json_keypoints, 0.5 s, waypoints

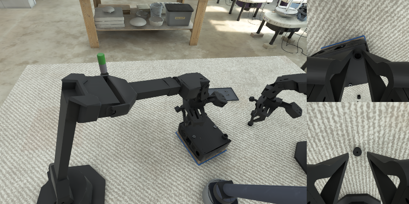R 276 -272 46, 0 0 -100, 71 -70 0, 36. L 250 54 96, 0 0 -100, 100 0 0, 20. Camera -121 261 625, 67 -13 -73, -14 -99 5
{"right": {"points": [276.2, -272.0, 166.0, 256.4, -252.7, 45.9, 296.3, -292.0, 46.1]}, "left": {"points": [249.9, 53.9, 216.3, 269.8, 53.8, 96.3, 229.8, 54.0, 96.3]}}

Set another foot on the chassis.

{"right": {"points": [276.8, -271.9, 166.6, 256.7, -252.1, 46.6, 296.6, -291.5, 46.6]}, "left": {"points": [249.9, 54.0, 205.9, 267.5, 54.4, 85.9, 231.7, 54.3, 85.9]}}
